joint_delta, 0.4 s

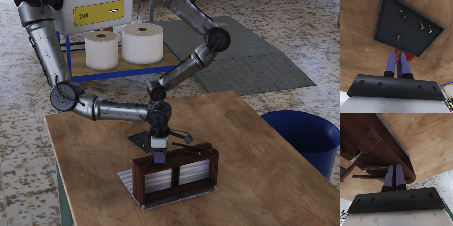R joints 32 2 -46 70 24 -92 171, 512 -16 185, 0 1 -100, 77 -64 0, 5. L joints 42 40 -130 110 15 -56 -144, 143 223 63, 0 0 -100, -97 -24 0, 10. Torso joints 583. Base. Camera 1778 -906 1174, -71 52 -46, 58 81 2

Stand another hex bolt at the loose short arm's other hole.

R487483533499464487483495 L499499500498500501500500 T501 B500500500
